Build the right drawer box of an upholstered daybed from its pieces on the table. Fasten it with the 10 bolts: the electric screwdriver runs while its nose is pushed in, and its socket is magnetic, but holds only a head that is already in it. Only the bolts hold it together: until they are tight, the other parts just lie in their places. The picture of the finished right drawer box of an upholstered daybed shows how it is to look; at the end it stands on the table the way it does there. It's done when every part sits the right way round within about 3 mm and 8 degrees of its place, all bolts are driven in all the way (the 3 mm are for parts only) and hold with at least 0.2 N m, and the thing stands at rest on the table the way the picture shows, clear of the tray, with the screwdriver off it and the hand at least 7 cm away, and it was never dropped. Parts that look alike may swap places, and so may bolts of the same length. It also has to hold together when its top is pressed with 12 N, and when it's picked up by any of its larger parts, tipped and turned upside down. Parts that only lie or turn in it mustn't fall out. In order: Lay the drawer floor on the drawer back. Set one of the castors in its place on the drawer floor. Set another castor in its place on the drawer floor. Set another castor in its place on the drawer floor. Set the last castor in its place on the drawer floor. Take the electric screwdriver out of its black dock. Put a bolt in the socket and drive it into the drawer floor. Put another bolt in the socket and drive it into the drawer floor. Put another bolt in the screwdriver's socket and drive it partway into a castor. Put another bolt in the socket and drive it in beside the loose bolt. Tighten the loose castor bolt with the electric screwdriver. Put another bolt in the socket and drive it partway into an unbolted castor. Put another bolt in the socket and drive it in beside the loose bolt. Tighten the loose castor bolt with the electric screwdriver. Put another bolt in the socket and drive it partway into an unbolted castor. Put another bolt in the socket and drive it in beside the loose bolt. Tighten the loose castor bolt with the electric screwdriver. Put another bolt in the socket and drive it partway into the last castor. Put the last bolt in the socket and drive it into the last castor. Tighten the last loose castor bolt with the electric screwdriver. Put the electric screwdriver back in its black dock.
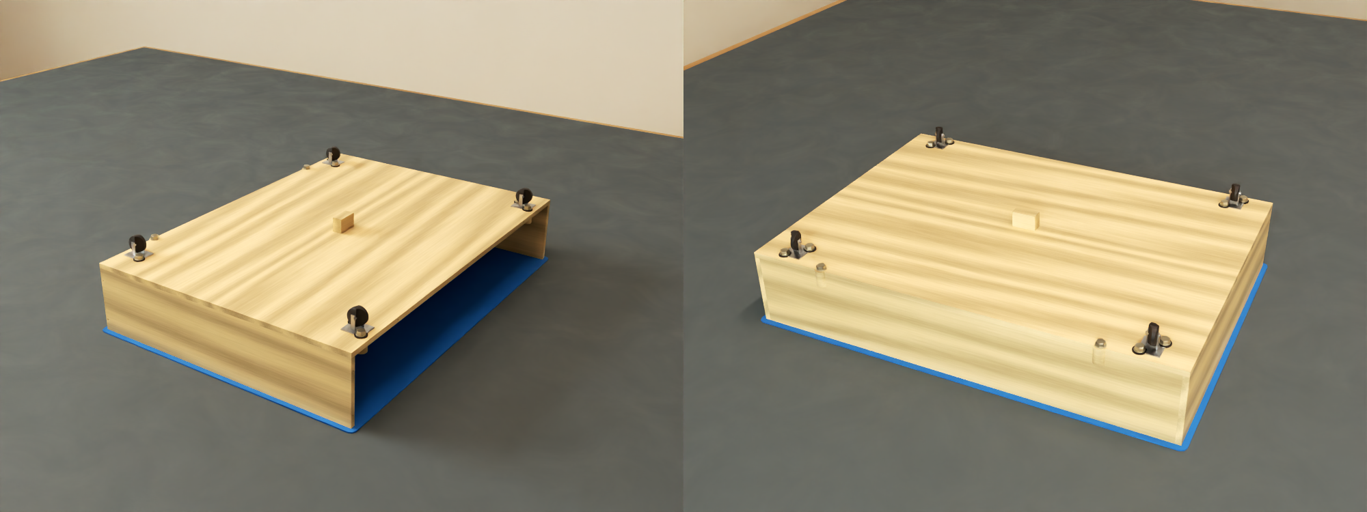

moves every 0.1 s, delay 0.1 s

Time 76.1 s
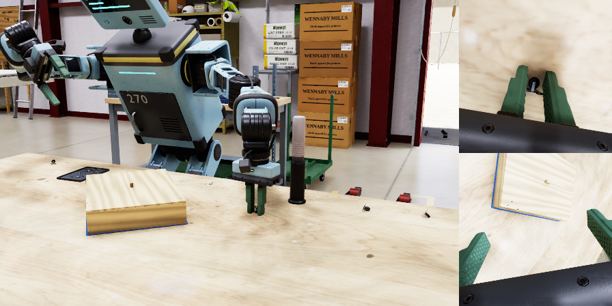C512 R381529578562570464549430447110e321514666 L515602524500600499417501556019e510533601

L500500500500500500497
hold
L500500500500500500497
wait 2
L500500500500500500496
L500500500500500500508
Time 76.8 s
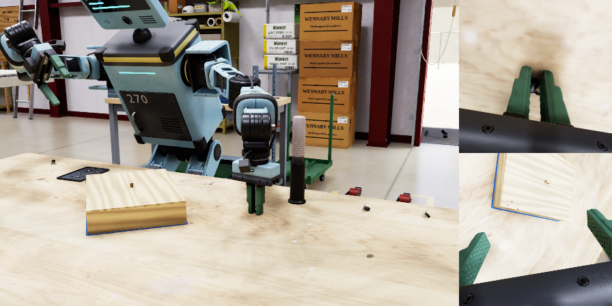C512 R381529578562570464549430447110e321514666 L515602524500600499417501556012e510533601

hold
hold
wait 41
L500497500
L500492500
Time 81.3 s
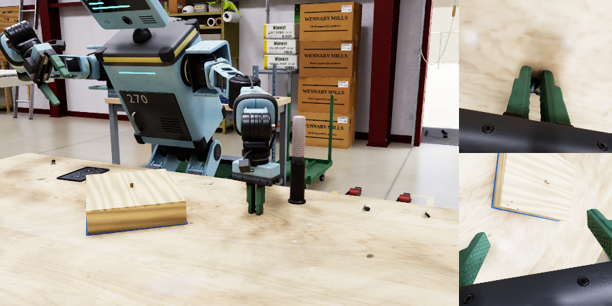C512 R381529578562570464549430447110e321514666 L515602524500600499417501556012e510533601

L496483500499501502500
L489472499497503505500e524485508
L483469499494505509500
L478475500492506511500
